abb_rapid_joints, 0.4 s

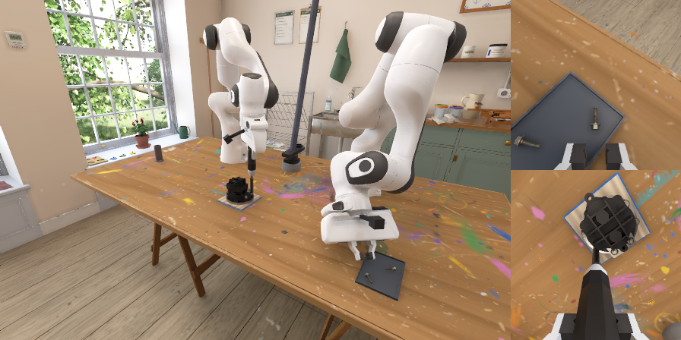R joints 16 7 32 133 -5 42 90, 405 24 961, 0 0 -100, -62 -78 0, 30. L joints -43 28 29 137 -135 37 -32, 555 482 811, 55 45 -71, 64 -77 0, 16. Camera 1137 532 1252, -77 -52 -37, -56 83 0
T_ROB_R: MoveAbsJ [15.9,6.5,32.1,133.0,-5.1,41.5,90.2], vmax, fine, tool0;
T_ROB_R: g_MoveTo 29.8;
T_ROB_L: MoveAbsJ [-42.9,27.7,28.9,137.1,-135.4,36.8,-31.5], vmax, fine, tool0;
T_ROB_L: g_MoveTo 15.8;

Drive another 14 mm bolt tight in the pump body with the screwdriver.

T_ROB_R: MoveAbsJ [16.0,7.0,32.0,133.4,-5.3,40.7,90.3], vmax, fine, tool0;
T_ROB_R: g_MoveTo 0.0;
